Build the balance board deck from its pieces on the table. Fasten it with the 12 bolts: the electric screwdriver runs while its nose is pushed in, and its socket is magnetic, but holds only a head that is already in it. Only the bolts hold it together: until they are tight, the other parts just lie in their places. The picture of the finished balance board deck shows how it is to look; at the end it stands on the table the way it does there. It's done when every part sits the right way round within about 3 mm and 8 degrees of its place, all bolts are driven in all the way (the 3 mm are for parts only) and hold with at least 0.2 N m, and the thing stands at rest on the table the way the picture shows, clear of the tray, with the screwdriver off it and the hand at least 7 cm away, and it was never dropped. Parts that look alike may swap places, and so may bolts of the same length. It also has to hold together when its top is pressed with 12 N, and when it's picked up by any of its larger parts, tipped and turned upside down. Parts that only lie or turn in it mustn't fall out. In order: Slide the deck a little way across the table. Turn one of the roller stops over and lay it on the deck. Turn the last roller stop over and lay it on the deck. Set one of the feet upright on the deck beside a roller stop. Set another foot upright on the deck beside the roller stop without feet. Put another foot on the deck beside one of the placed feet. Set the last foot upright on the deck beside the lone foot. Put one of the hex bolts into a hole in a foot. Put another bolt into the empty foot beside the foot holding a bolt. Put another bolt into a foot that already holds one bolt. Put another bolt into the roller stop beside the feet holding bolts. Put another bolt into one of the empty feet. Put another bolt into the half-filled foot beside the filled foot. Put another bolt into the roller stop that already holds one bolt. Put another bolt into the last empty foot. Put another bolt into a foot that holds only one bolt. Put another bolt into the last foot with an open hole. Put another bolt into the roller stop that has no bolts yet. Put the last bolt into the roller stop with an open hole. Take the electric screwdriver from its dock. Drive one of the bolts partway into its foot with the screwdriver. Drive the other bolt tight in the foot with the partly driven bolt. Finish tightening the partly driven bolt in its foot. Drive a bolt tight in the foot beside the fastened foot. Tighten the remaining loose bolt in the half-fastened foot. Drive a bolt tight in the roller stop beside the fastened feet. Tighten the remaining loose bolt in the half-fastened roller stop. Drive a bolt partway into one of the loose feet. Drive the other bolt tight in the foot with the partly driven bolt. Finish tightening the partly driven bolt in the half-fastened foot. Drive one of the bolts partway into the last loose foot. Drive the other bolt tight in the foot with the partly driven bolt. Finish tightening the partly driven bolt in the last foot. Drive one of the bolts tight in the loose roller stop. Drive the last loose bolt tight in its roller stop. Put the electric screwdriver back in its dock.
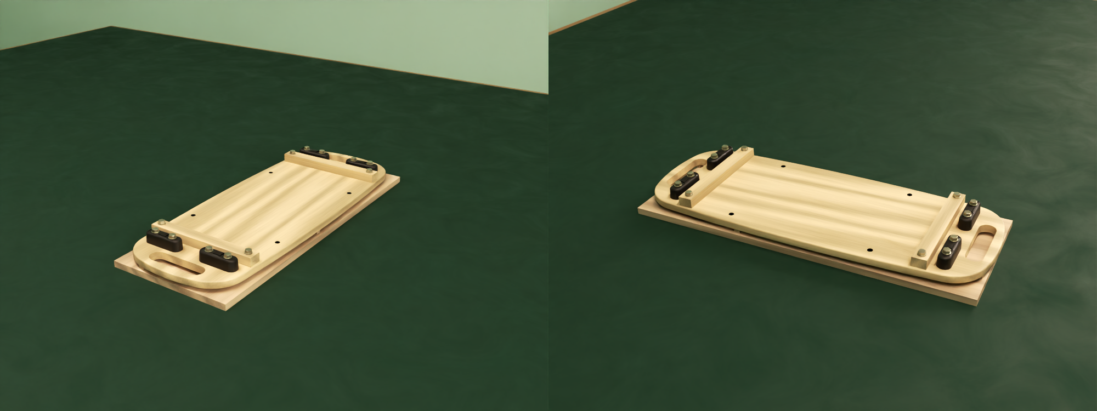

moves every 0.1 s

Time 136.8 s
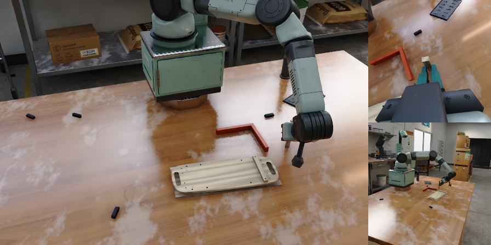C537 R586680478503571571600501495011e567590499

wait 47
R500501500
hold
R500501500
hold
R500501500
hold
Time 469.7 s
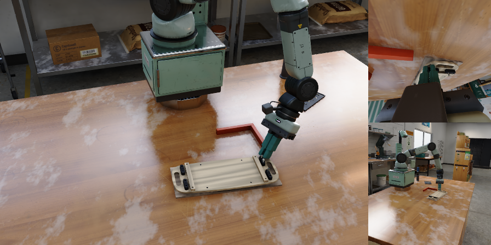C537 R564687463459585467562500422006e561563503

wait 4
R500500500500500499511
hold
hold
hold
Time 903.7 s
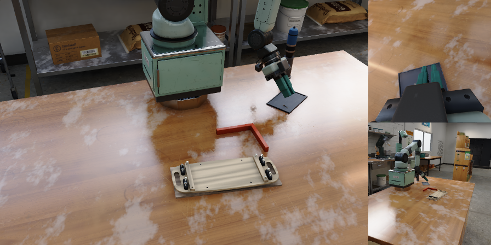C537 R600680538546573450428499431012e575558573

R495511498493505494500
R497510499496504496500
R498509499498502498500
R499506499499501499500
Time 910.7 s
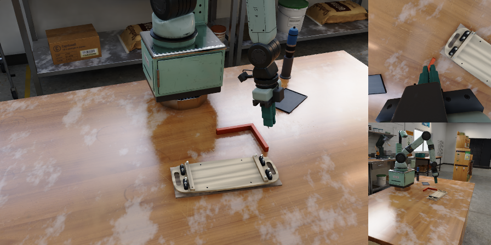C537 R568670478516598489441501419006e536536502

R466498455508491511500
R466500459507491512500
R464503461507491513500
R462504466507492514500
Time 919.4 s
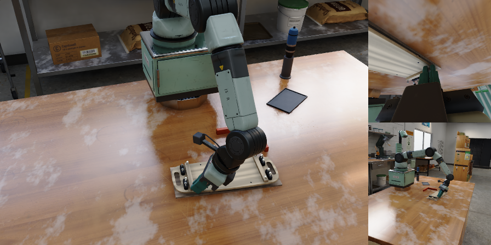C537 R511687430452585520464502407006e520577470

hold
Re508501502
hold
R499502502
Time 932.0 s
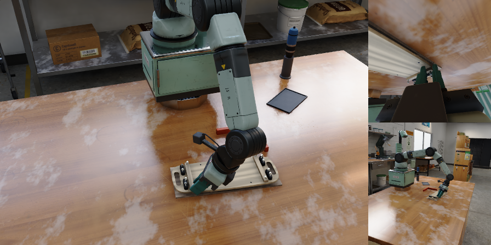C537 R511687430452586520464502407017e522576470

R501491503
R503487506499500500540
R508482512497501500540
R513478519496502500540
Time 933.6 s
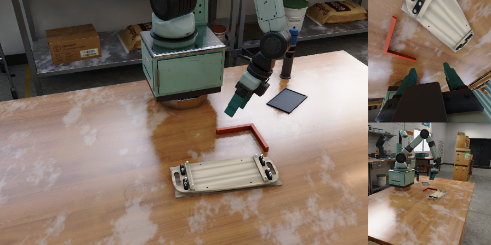C537 R541656479461592501449479417070e537530511

R526483543495505496500
R525484544495505496500
R525483545495505495500
R526483544496506495500
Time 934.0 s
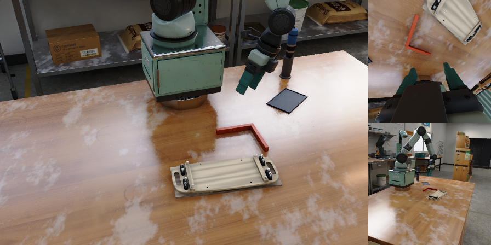C537 R552648499467594496441476423070e537523526

R527483545496506495500
R526484546496506495500
R525485547497506495500
R525488546497506495500
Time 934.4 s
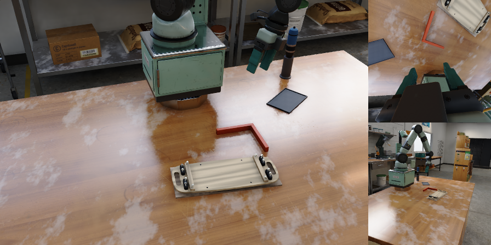C537 R563641517473596492433476430070e535518538

R527489547498506494500
R528490547498506494500
R529491547498507494500
R530492549499507494500
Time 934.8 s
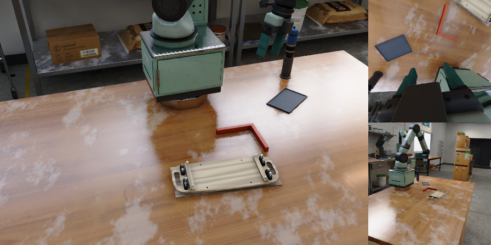C537 R575637536480598491425479437070e535516547

R530492549500507494500
R529492548500507494500e507503512
R529493547500507494500e509504507
R529493547501508494500e511506505
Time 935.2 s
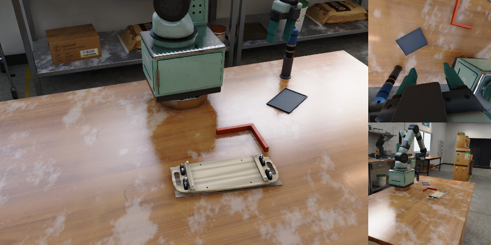C537 R587634556487599491417485446070e538517552

R529494546501508494500e513507505
R529496546502508495500
R528497545503507495500e518511506
R528497546503507495500
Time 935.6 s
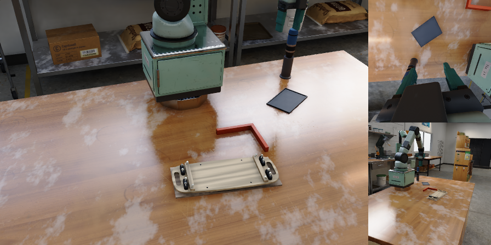C537 R599632575494600494411492455070e544521555

R526499544503507496500e518513509
R523501542503507496500
R520503534503506497500
R516504526502504497500
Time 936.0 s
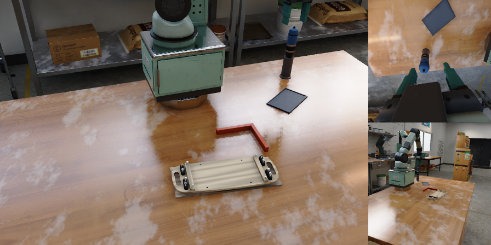C537 R609632591499600498407498464070e551526560

R510504516502503499500
R505504509
R502502503
R500501501500500499500
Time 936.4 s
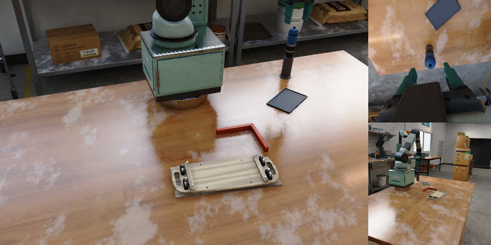C537 R612633596499600500406500466070e554528562

R500500500
hold
hold
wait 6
R500501500
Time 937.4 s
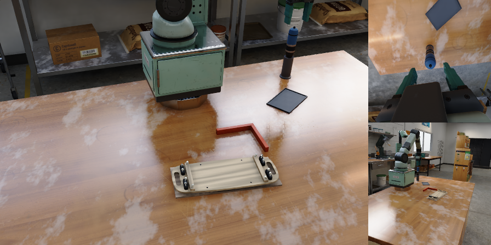C537 R612633596500600500406500466070e553528562

R500504500
R500508501
R500513501
R500519501
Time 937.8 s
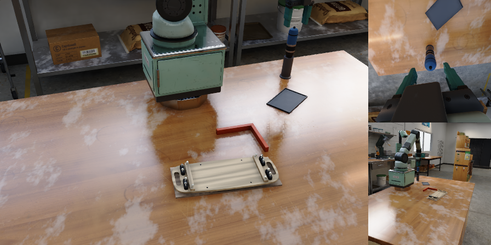C537 R612637596500600500406500466070e555529563

R500525501
R499528500
R499529500
R500527501
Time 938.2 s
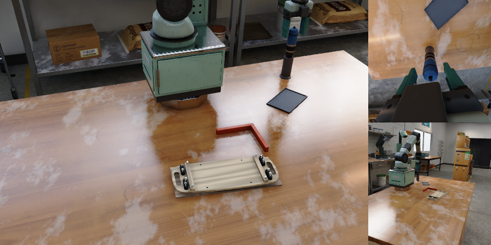C537 R611647596500600500406500466070e559534565

R500524501
R499519500
R499514499
R499510499
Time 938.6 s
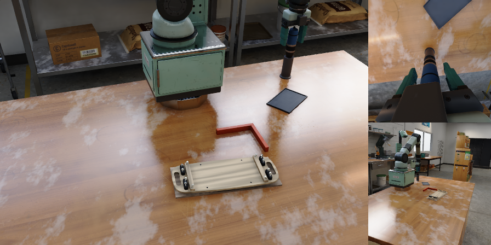C537 R611656596500600500406500466070e563538566

R500505499
R500502500
R500501500
hold
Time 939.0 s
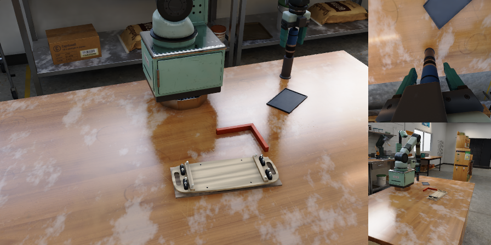C537 R611657596500600500406500466070e564539567

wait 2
R500500500500500500460
R500500500500500500460
R500500500500500500460
R500500500500500500460
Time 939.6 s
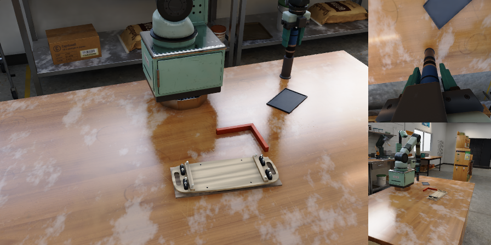C537 R611657596500600500406500466043e564539567

R500500500500500500460
R500500500500500500490
R500500500500500500490
R500500500500500500490
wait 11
R500498500
R500495500
R500490500
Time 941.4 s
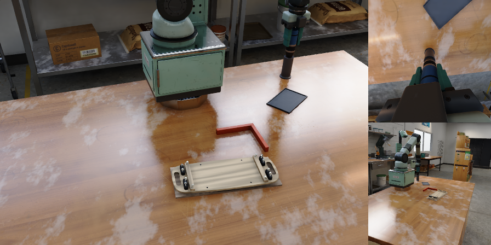C537 R611657596500600500406500466037e563539567

R500485499
R500479499
R499475499
R500472500
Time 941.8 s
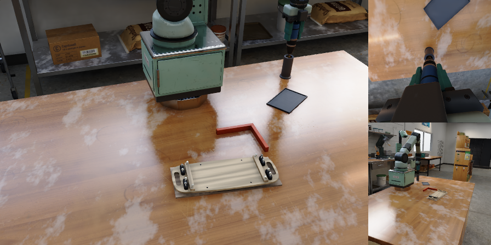C537 R611651596500600500406500466037e560535565

R500473499
R500473500
R500473500
R500474499500501500500
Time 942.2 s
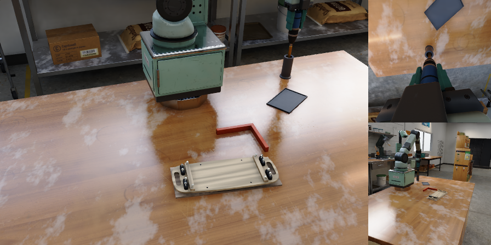C537 R611639596500600500406500466037e555529564

R498477495500502500500
R496480489500504500500e489490489
R493483480500507500500
R489487468500511501500
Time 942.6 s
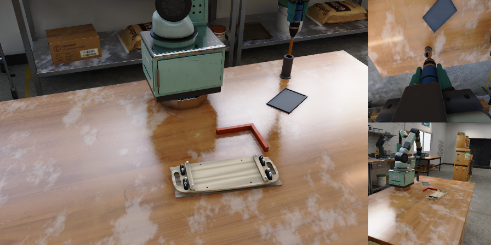C537 R609630591501600500404500472037e550525560

R484492460500514501500
R482495453500516500500
R482498451500516500500
R482499448500517500500
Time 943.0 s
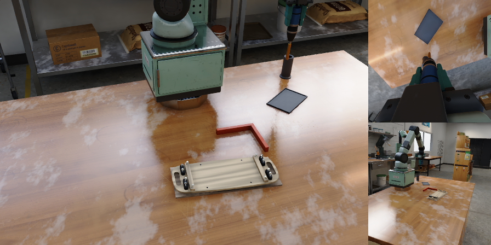C537 R602628573500600500400500493037e541519553

R483500448500517500500
R482501447499517500500
R482503451499516501500
R482503452500517501500
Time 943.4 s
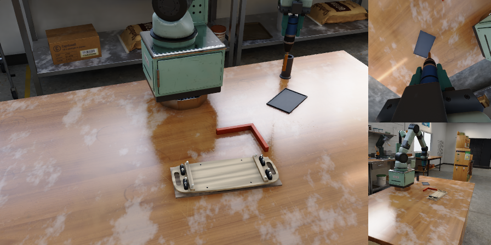C537 R594629552500600500401500517037e534516548

R481502450500517500500
R482501448500517500500
R483502450500516500500
R483503451500516500500
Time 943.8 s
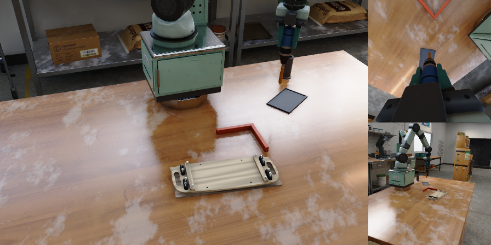C537 R588630534500600500407500537037e530515542

R483504450499517500500
R483504450499517500500
R483505450500517501500
R483506451500516500500
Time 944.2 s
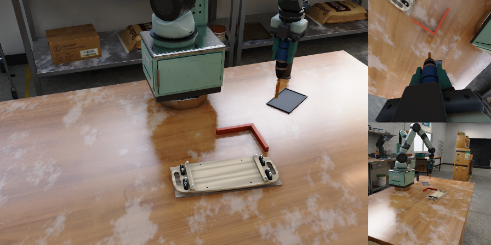C537 R580633514500600500419500558037e528515536

R482507451500516500500
R481507450500517500500
R481507450500517500500
R481508448499517500500
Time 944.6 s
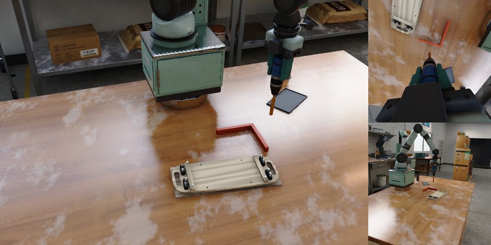C537 R572636491500600501437499578037e529518527

R482508448500516500500
R483509448500516500500
R482508450500516500500
R483510454499516501500
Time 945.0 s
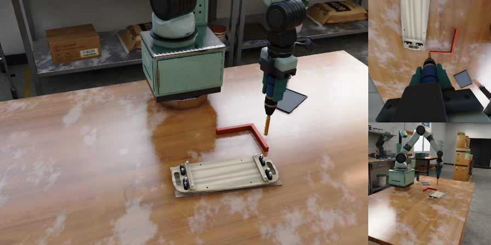C537 R564640470500600501457499590037e530523516

R486512459499514500500
R490513469500510500500
R493513478500507500500
R497510489500504500500
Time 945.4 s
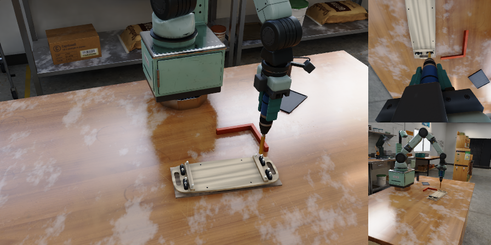C537 R559646456500600501472499596037e532529507

R499507496
hold
R500500500
R500499500
hold
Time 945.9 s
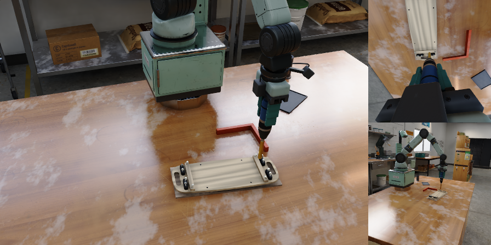C537 R559648455500600501473499596037e532531506

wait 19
R501499500
R504500501
R507501501
R508502501
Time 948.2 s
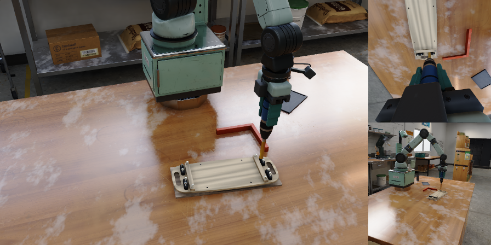C537 R560648456500600501473499596037e533531506

R507502501
hold
hold
hold
hold
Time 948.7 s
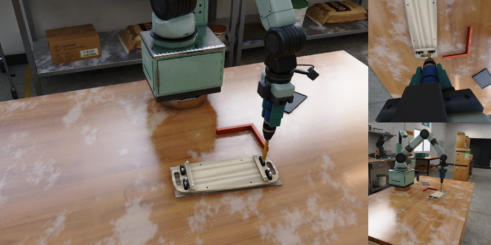C537 R562649456500600501473499596037e534532505

hold
hold
hold
R500499501
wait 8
R500500500
R500501500
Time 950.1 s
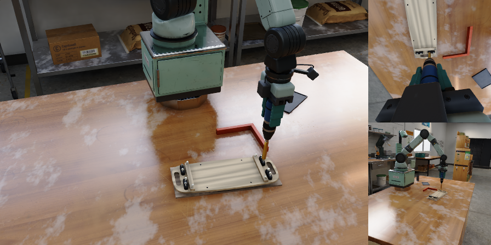C537 R562649456500600501473499596037e534532506

hold
R500500500
R500500500
R500500500
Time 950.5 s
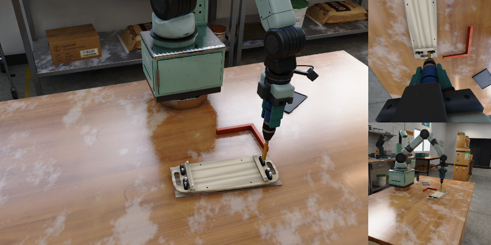C537 R562650456500600501473499596037e534532505

R500500500
R500501500
hold
hold
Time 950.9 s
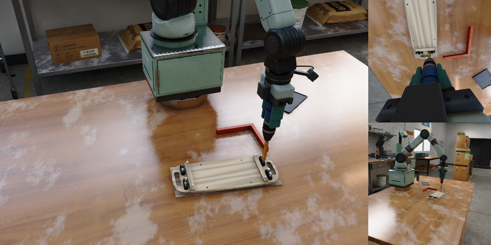C537 R562650456500600501473499596037e534533505

hold
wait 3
Re506501503
hold
R500501500500495500500
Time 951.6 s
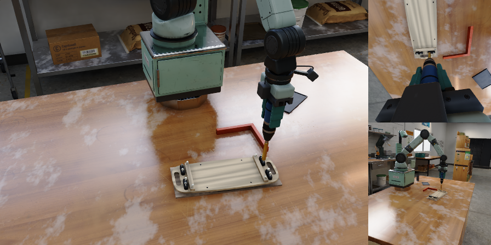C537 R562650456500600501473499596037e536533506

R500501500500488500500
R500500500500483500500
R501500500500481500500
R501499500500480500500
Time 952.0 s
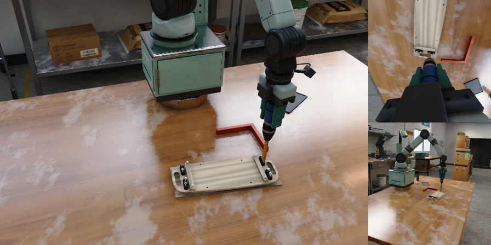C537 R562650456499600501450499587037e534533505

R501499500500480500500
R500499499500480500500
R501500499500481500500
R500500499500481500500
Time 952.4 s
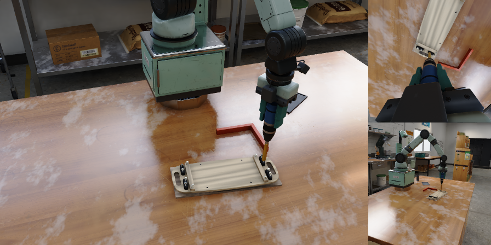C537 R562650456499600501428499569037e532533503

R501501500500480500500
R500500500500481499500
R500500500500481500500
R500500500500481500500
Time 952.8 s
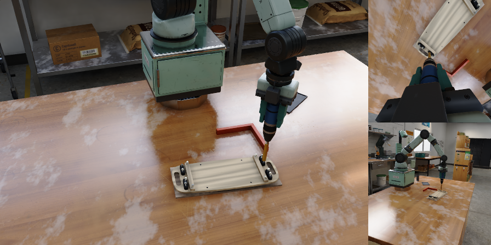C537 R563651456499600501413499550037e530533502

R500500500500481500500
R500500500500480499500
R500500500500480500500
R500500500500481500500
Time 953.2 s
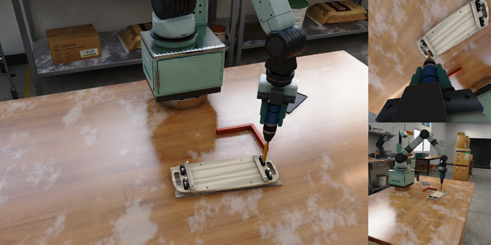C537 R563651456499600501402499520037e528533500

R500500500500481500500
R500500500500485500500
hold
hold
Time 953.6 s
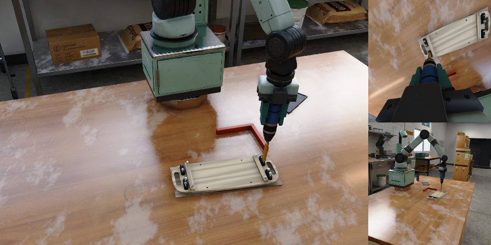C537 R563651456499600501400499504037e527533499

hold
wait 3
Re509500506
hold
hold
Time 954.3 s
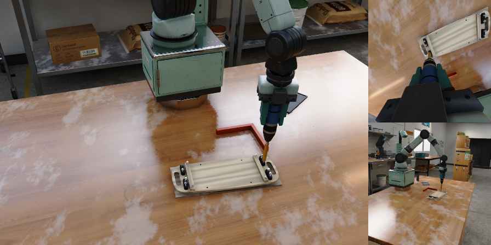C537 R563651456499600501400499504037e529533501

hold
hold
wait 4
R500501500
R500502500
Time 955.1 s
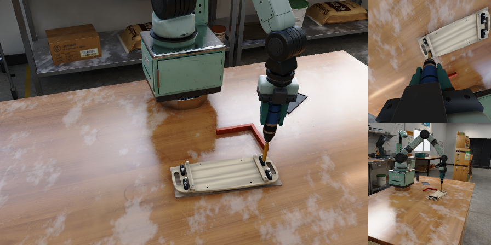C537 R563651456499600501400499504037e529533501

R500503500
hold
hold
R500502500
